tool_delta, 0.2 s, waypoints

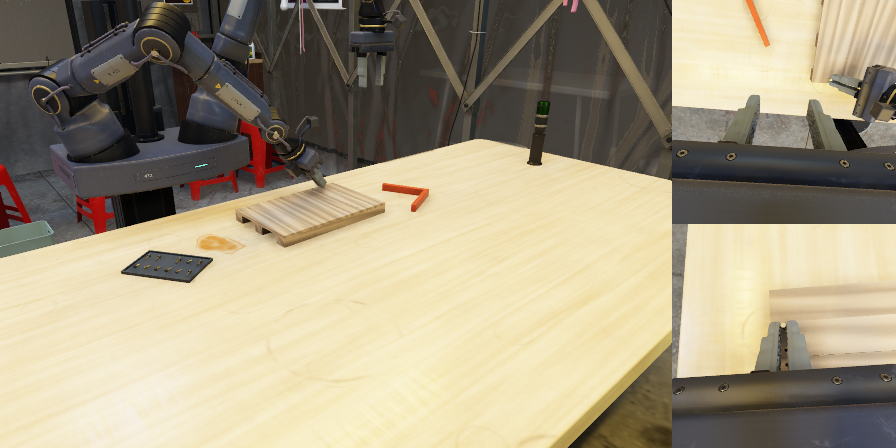R -44 429 1282, 48 77 42, 66 0 -75, 6. L 90 176 1332, 0 100 0, -77 0 -63, 48. Base. Camera 477, 0 40 92, 100 0 0

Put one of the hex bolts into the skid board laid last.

R499500502500500500494 L500500500 B500500500
